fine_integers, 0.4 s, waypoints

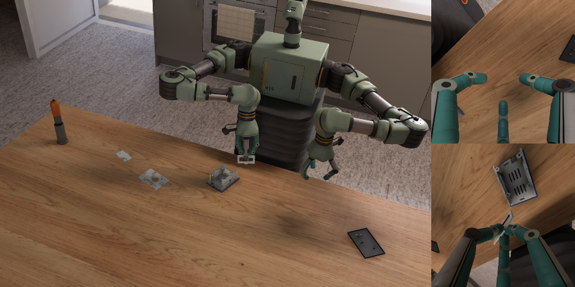R 370 -36 110, 22 14 -97, -93 -27 -25, 0, tips 0 -7 146, 4 6 146, -7 6 144. L 396 233 139, 0 0 -100, 11 99 0, 62, tips 0 39 141, 34 -19 141, -34 -19 141. Base. Camera 1614 310 1158, -74 -28 -61, -39 92 4
36982,-3557,10952,-23212,17257,-1311,0,0,-711,14568,445,611,14569,-667,634,14390,39628,23254,13940,-1702,-31340,70,6205,0,3906,14102,3384,-1943,14061,-3389,-1928,14094,0,0,0

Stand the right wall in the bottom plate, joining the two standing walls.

35485,-7637,9595,-17188,23236,-3247,175,0,660,13747,-956,-790,13368,588,-380,13421,39624,23245,13916,-1713,-31332,12,6222,0,3947,14103,3396,-1934,14073,-3431,-1948,14114,-9,-13,-2
